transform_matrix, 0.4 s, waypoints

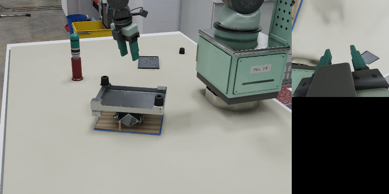R 344 -176 148, -21 -11 -97, 45 -89 0, 52. Camera 674 1009 591, -28 -85 -45, -95 31 2
matrix: 0.869 0.448 -0.212 0.344 0.434 -0.894 -0.110 -0.176 -0.239 0.003 -0.971 0.148; gripper: 0.052

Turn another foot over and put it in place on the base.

matrix: 0.979 0.204 0.024 0.255 0.204 -0.979 -0.004 -0.301 0.023 0.009 -1.000 0.137
